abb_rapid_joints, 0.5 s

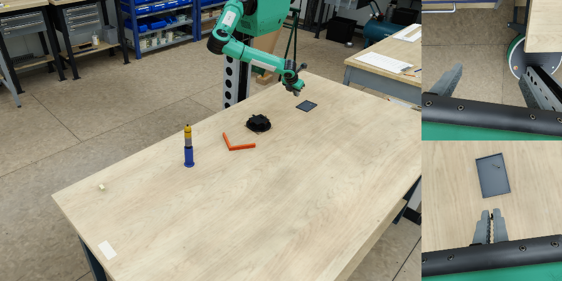R joints 70 61 -94 102 -76 51 -59, 538 -251 121, 1 53 -85, 100 -2 0, 6. L joints 60 103 -42 129 -73 100 19, 336 475 407, 0 0 -100, -19 -98 0, 92. Torso joints 695. Base. Camera 1376 -1686 960, -59 56 -59, 69 73 0
T_ROB_R: MoveAbsJ [69.8,61.0,-93.5,102.1,-75.8,51.4,-59.2], vmax, fine, tool0;
T_ROB_R: g_MoveTo 6.1;
T_ROB_L: MoveAbsJ [60.0,103.3,-42.3,129.2,-73.1,99.8,19.2], vmax, fine, tool0;
T_ROB_L: g_MoveTo 92.4;
Set_torso [695.0];
Set_base [0.0,0.0,0.0];

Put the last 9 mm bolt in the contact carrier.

T_ROB_R: MoveAbsJ [73.1,68.8,-96.9,111.9,-98.7,50.7,-14.8], vmax, fine, tool0;
T_ROB_R: g_MoveTo 0.4;
T_ROB_L: MoveAbsJ [60.0,103.2,-42.2,129.2,-73.1,99.8,19.2], vmax, fine, tool0;
